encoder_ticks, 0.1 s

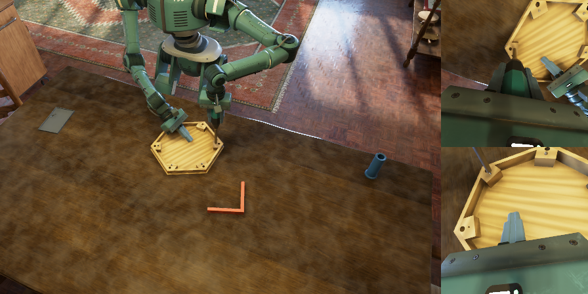R joints 27 -10 -50 70 41 -55 143, 423 218 23, 13 73 -67, 99 -17 0, 0. L joints 72 70 -75 111 -95 90 54, 409 335 175, -1 -1 -100, 25 -97 1, 34. Torso joints 400. Base. Camera 1259 703 1111, -59 -24 -77, -38 92 0
2361,1936,1483,2850,2519,1421,3673,0,2871,2847,1191,3307,964,3075,2667,34,400,0,0,2048

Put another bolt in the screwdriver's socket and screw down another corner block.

2362,1935,1482,2842,2519,1420,3672,0,2867,2845,1187,3306,958,3069,2667,0,400,0,0,2048
